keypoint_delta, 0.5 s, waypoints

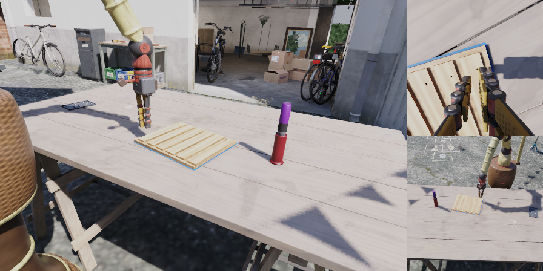R -208 358 902, 1 100 0, -61 1 80, 11. Base. Camera 437, 2 41 91, 100 -4 0

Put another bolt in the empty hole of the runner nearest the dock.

R358500622488501495512500506 B500500500
